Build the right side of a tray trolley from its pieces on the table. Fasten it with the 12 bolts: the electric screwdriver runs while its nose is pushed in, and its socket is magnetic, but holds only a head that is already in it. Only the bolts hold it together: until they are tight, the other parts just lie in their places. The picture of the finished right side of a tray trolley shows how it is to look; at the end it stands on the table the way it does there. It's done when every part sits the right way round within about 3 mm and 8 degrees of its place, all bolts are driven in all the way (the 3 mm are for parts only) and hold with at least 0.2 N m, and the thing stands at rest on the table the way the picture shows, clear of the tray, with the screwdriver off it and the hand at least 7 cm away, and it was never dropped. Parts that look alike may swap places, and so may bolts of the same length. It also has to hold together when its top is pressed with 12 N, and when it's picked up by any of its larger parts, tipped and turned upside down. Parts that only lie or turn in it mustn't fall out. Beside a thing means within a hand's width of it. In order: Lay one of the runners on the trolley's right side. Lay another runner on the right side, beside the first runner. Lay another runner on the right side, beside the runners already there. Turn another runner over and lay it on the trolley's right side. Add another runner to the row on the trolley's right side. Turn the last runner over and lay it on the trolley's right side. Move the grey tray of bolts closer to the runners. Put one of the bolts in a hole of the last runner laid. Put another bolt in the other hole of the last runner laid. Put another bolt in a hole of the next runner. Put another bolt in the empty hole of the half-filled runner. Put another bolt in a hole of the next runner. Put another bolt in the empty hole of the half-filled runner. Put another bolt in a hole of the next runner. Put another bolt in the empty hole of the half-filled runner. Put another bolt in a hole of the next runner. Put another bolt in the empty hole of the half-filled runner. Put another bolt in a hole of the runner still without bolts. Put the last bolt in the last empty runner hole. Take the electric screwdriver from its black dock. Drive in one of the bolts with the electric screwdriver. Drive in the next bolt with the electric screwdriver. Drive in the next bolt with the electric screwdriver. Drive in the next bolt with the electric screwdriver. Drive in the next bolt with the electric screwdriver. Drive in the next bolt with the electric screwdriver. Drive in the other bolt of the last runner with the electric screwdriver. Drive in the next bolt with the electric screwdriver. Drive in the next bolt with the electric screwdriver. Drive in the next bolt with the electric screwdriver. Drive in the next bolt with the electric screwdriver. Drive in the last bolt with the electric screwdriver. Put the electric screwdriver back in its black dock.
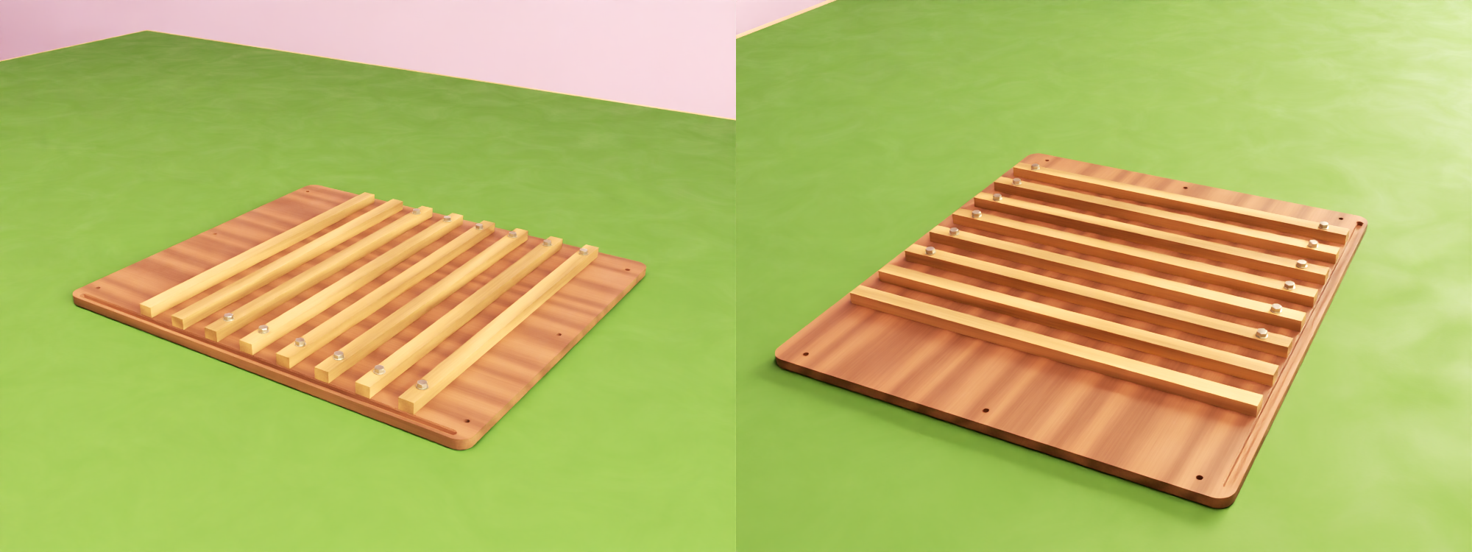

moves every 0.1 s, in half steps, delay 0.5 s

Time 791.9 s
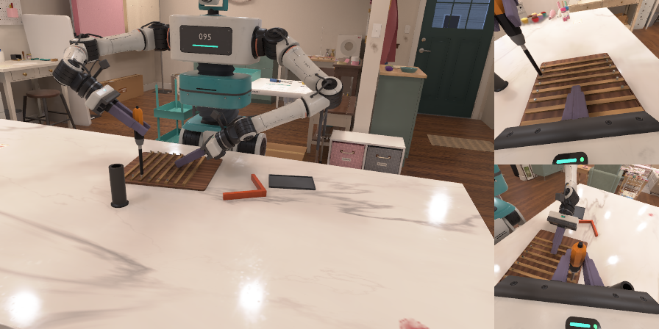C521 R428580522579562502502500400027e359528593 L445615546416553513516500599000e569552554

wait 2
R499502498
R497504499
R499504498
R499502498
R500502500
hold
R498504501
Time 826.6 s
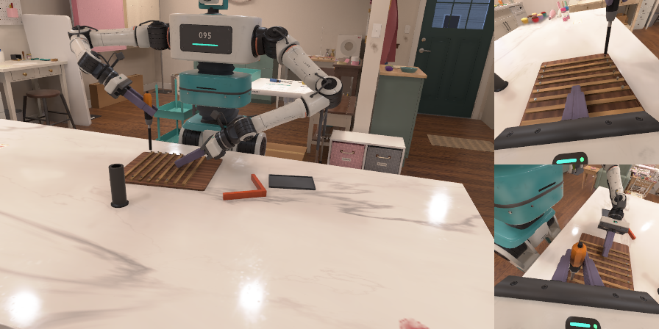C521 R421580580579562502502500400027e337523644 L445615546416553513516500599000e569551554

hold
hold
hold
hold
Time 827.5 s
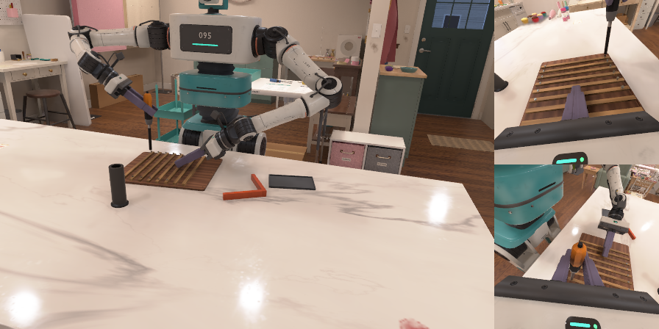C521 R421580580579562502502500400027e337523644 L445615546416553513516500599000e569551554

hold
hold
hold
hold
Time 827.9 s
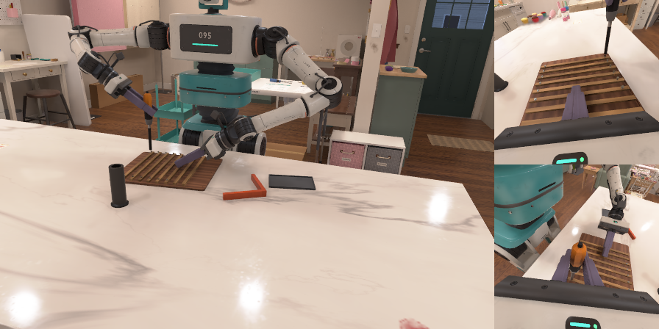C521 R421580580579562502502500400027e337523644 L445615546416553513516500599000e569551554

hold
hold
hold
hold
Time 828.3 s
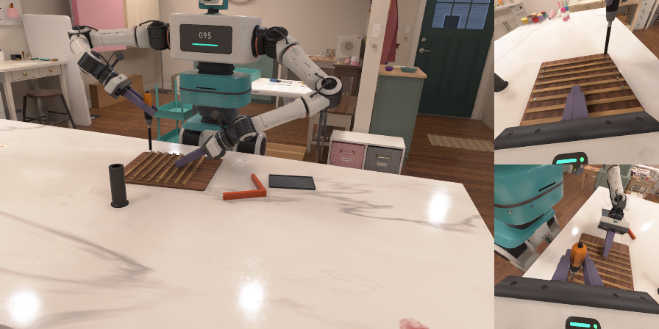C521 R421580580579562502502500400027e337523644 L445615546416553513516500599000e569551554

hold
hold
hold
hold
hold
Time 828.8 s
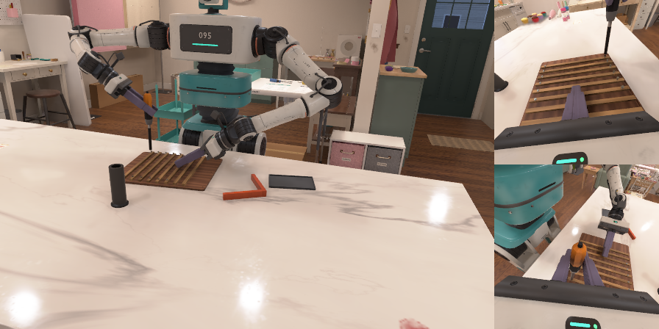C521 R421580580579562502502500400027e337523644 L445615546416553513516500599000e569551554

R504502499
R506504498
R504504499
R499504498
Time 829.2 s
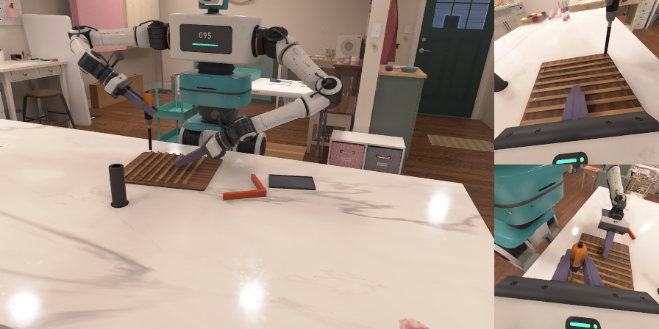C521 R421580580579562502502500400027e337523644 L445615546416553513516500599000e569551554

R499504498
R500504500
R500506500
R500508500
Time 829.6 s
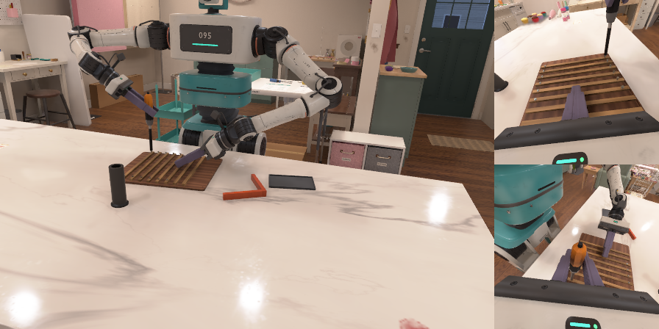C521 R422581579579562502502500400027e337523644 L445615545416553513516500599000e569551554

R499510498
R499512498
R500512500
R500512500
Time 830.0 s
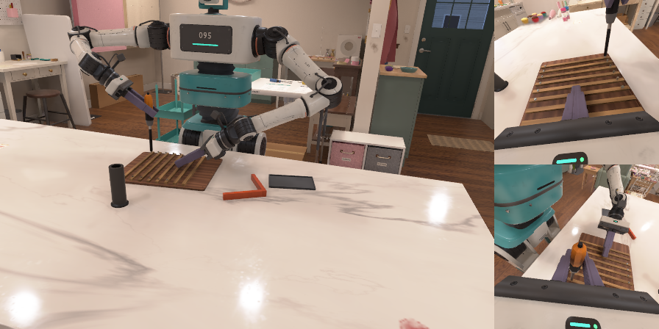C521 R422581579579562502502500400027e337523643 L445615546416553513516500599000e569551554

hold
hold
hold
hold
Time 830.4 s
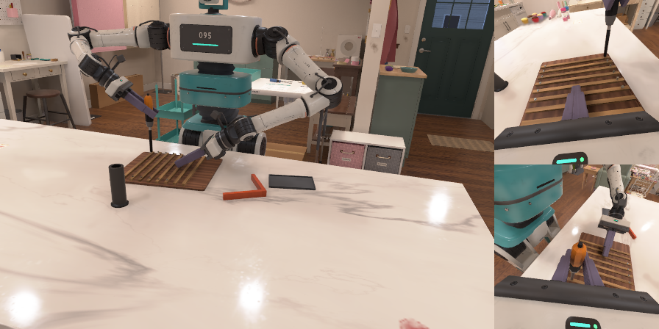C521 R422582579579561502502500400027e337524643 L445615546416553513516500599000e569551554

hold
hold
R500508500
hold
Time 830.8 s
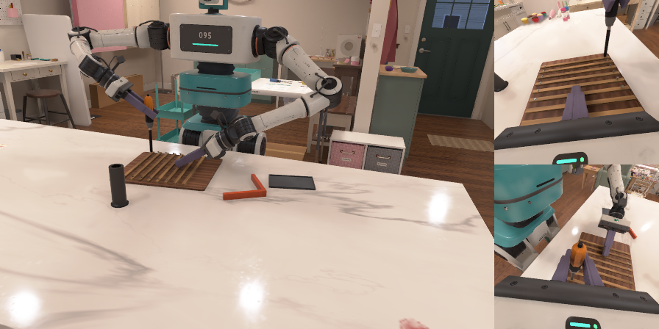C521 R422582579579562502502500400027e337524643 L445615546416553513516500599000e569551554

R500508500
hold
R500508500
hold
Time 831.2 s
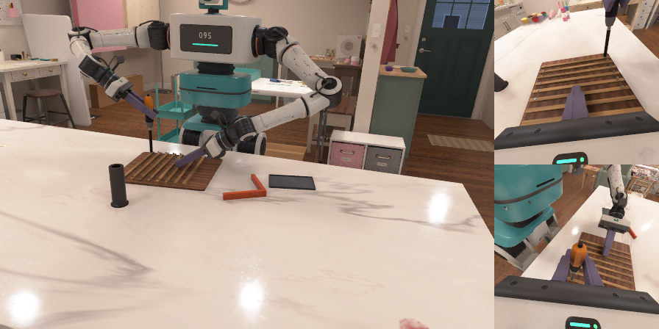C521 R422582579579562502502500400027e337524643 L445615546416553513516500599000e569551554

R500508500
hold
R500508500
hold
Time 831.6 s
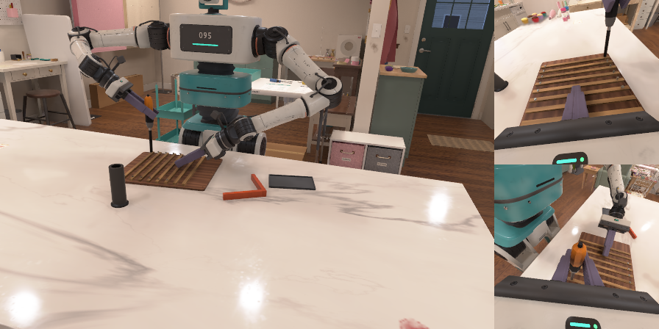C521 R422583579579562502502500400027e337524643 L445615546416553513516500599000e569551554

R500508500
hold
hold
hold
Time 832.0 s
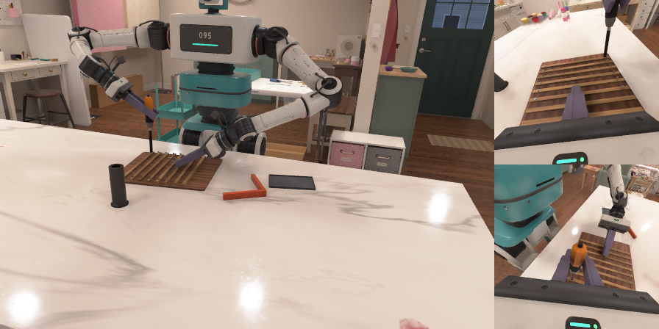C521 R422583579579562502502500400027e337524643 L445615546416553513516500599000e569551554

R500508500
hold
R500508500
hold
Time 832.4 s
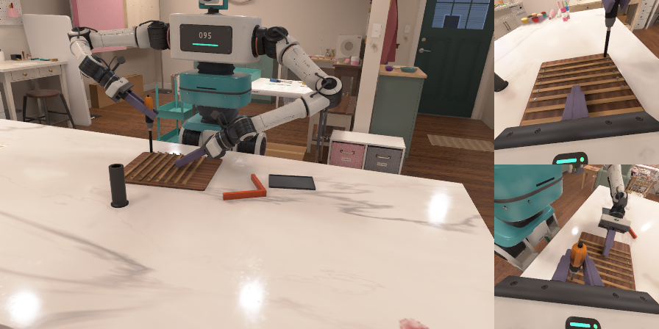C521 R422583579579562502502500400027e337524643 L445615546416553513516500599000e569551554

R500510500
hold
hold
hold
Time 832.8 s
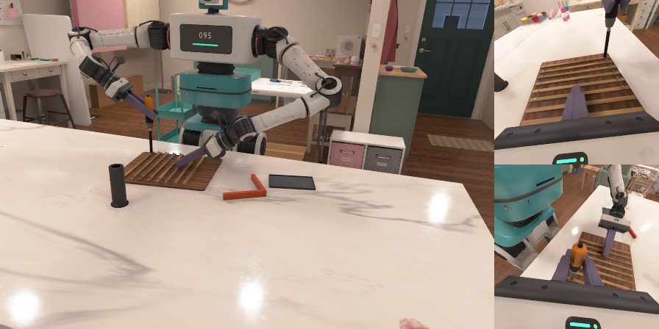C521 R422583579579562502502500400027e337524643 L445615546416553513516500599000e569551554

hold
hold
R500508500
hold
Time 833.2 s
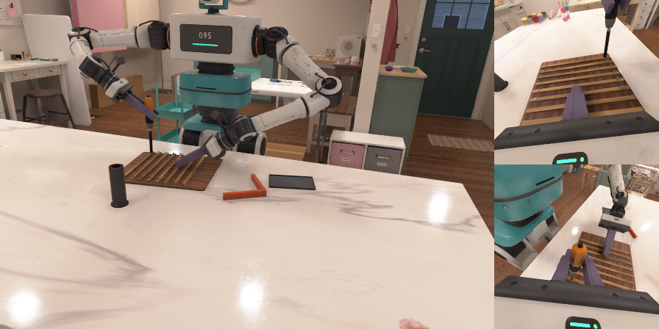C521 R422583579579562502502500400027e337524643 L445615546416553513516500599000e569551554

hold
hold
hold
R500508500
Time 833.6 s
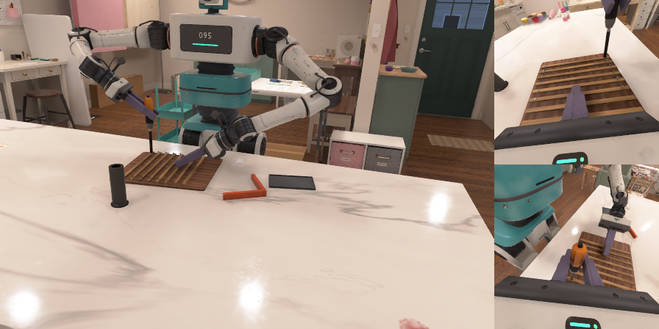C521 R422583579579562502502500400027e337524643 L445615546416553513516500599000e569551554

hold
hold
hold
hold
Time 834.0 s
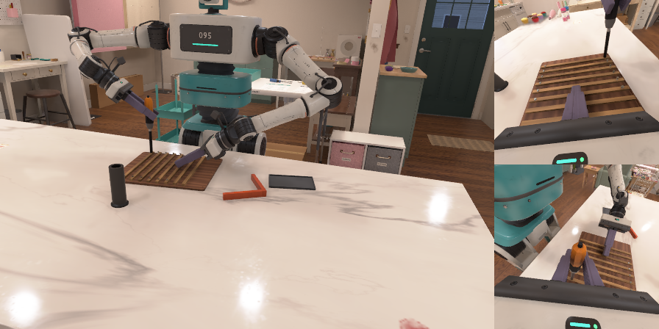C521 R422583579579562502503500400027e337524643 L445615546416553513516500599000e569551554

hold
hold
hold
R500500500
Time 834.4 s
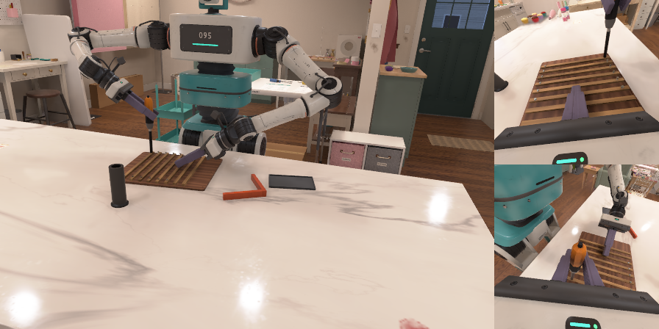C521 R422583579579562502502500400027e337524643 L445615546416553513516500599000e569551554

R500492500
R500488500
R500484500
R510478499
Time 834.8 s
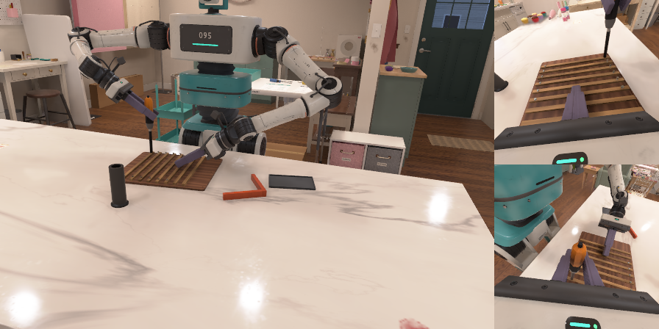C521 R422583579579562502502500400027e337524643 L445615546416553513516500599000e569551554

R524486497
R531494492
R529498493
R518498496
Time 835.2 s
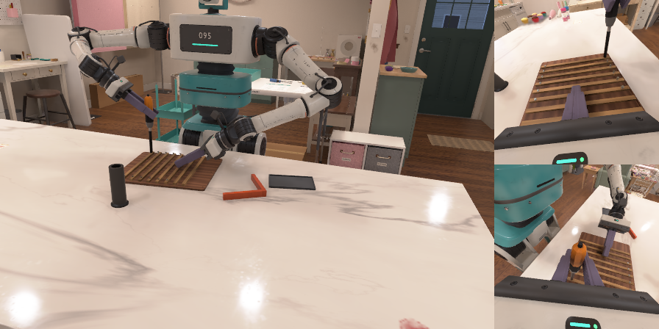C521 R422582579579562502502500400027e337524643 L445615545416553513516500599000e569551554

R508498499
hold
hold
hold
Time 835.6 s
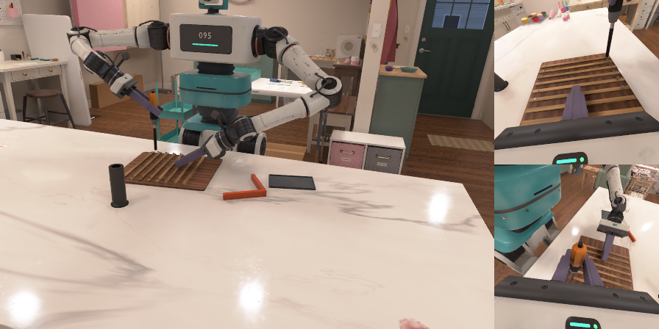C521 R427579578579562502502500400027e337524641 L445615545416553513516500599000e569551554

hold
hold
hold
hold
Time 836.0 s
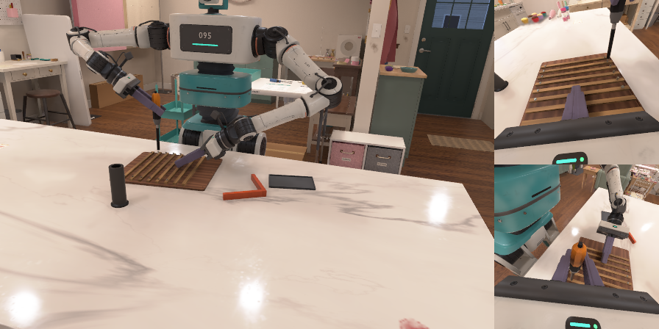C521 R429579578579562502502500400027e337524639 L445615545416553513516500599000e569551554

hold
hold
hold
hold
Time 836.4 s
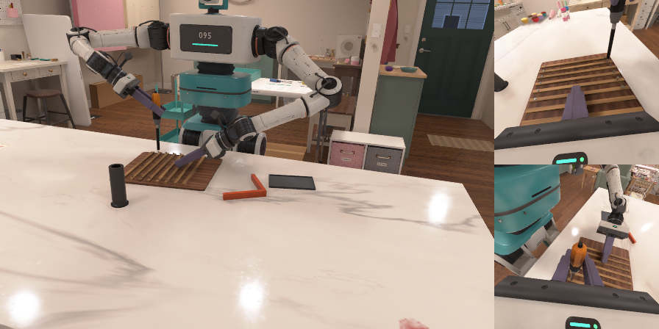C521 R429579578579562502502500400027e337524639 L445615545416553513516500599000e569551554

hold
hold
hold
hold
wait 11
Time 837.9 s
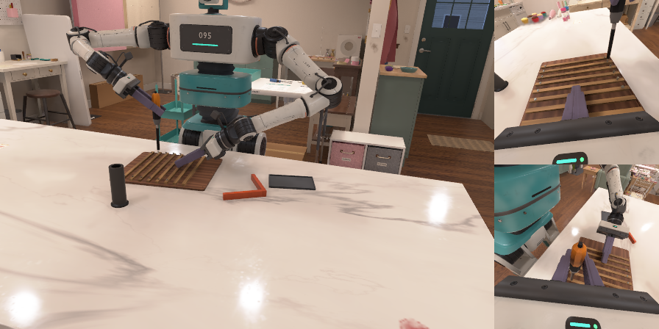C521 R429579578579562502502500400027e337524639 L445615545416553513516500599000e569551554

hold
hold
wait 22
R500500500
R500502500
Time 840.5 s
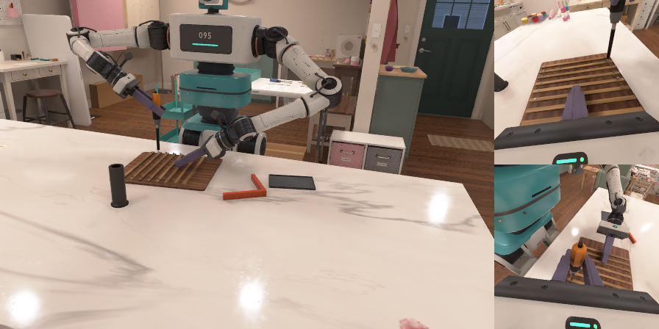C521 R429579578579562502502500400027e337524639 L445615545416553513516500599000e569551554

R500504500
R499506498
R499506498
R500506500
R500506500
R500508500
R500510500
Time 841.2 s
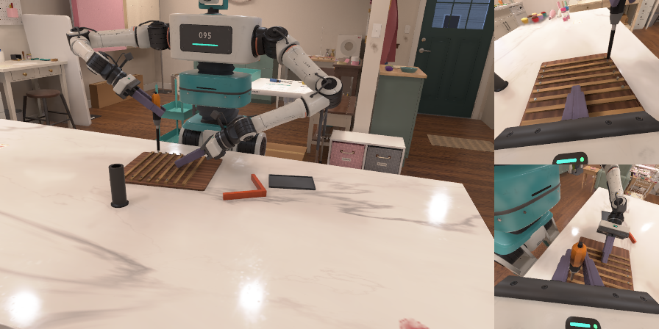C521 R429580578579562502502500400027e337524639 L445615545416553513516500599000e569551554

R501510502
R503510501
R500510500
R500510500
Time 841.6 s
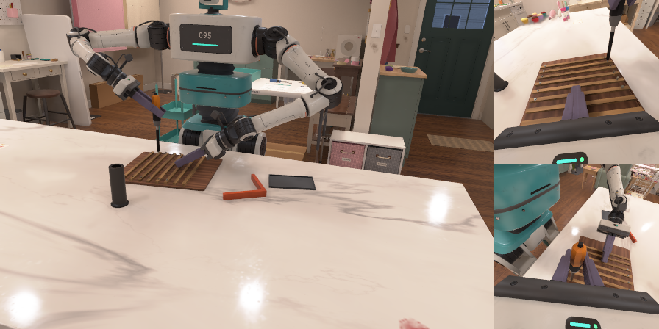C521 R429581578579562502502500400027e337524639 L445615546416553513516500599000e569551554

hold
hold
hold
hold
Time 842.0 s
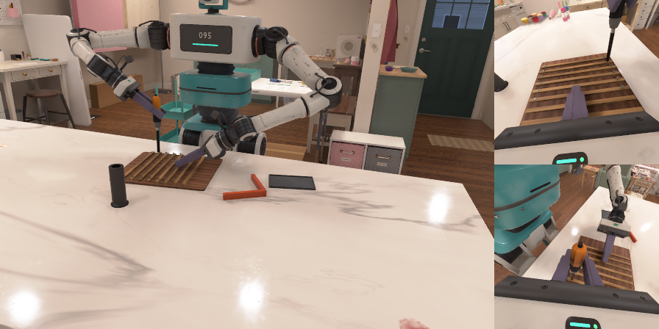C521 R429582578579562502502500400027e337525639 L445615546416553513516500599000e569551554

hold
hold
hold
R500508500
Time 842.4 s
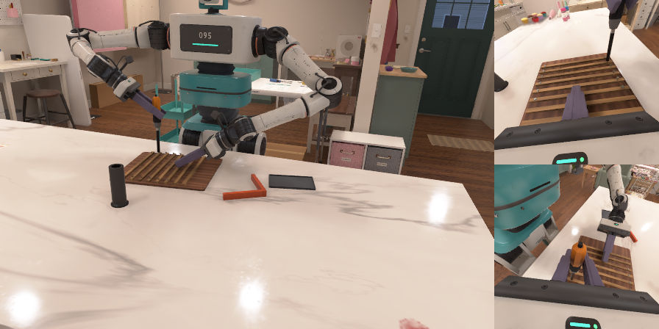C521 R429582578579562502502500400027e337525639 L445615546416553513516500599000e569551554

hold
hold
hold
R500508500
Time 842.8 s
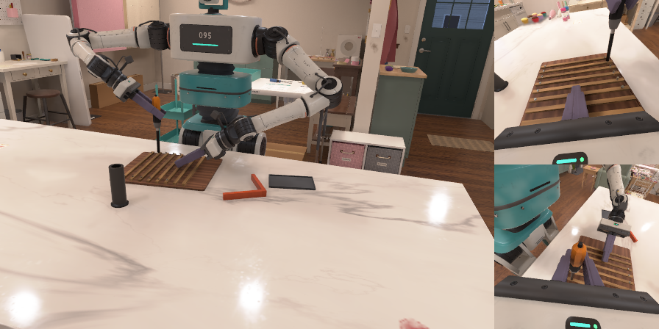C521 R429582578579562502502500400027e337525639 L445615546416553513516500599000e569551554

hold
R500508500
hold
R500508500
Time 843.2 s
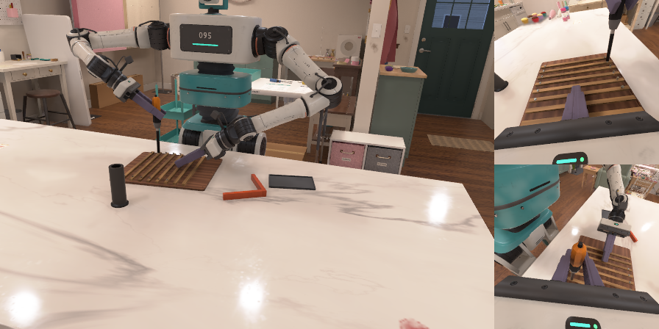C521 R429582578579562502502500400027e337525639 L445615546416553513516500599000e569551554

hold
hold
hold
R500508500
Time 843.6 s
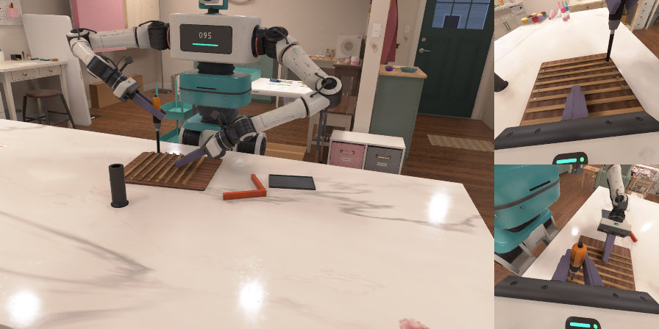C521 R429582578579562502502500400027e337525639 L445615546416553513516500599000e569551554

hold
R500508500
R500510500
hold
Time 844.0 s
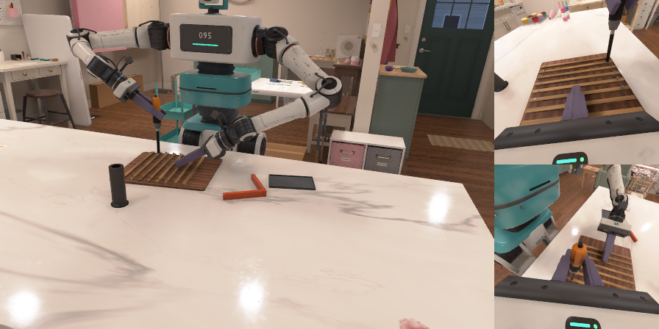C521 R429583578579562502502500400027e337525639 L445615546416553513516500599000e569551554

hold
hold
R500510500
hold
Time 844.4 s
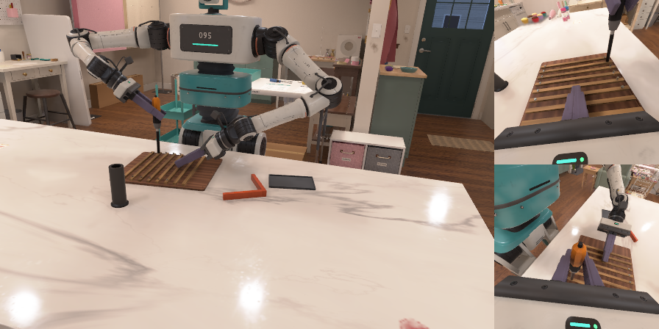C521 R429583578579562502502500400027e337525639 L445615546416553513516500599000e569551554

hold
hold
hold
hold
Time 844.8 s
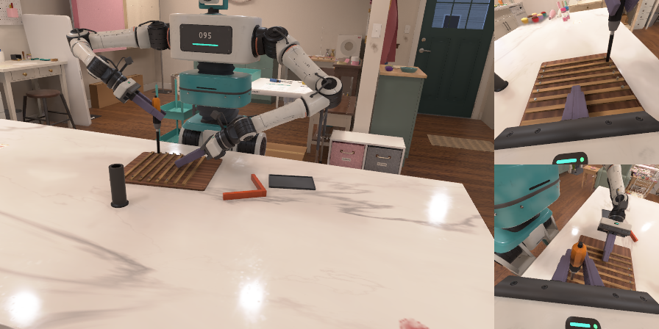C521 R429583578579562502502500400027e337525638 L445615546416553513516500599000e569551554

hold
hold
R501508502
hold
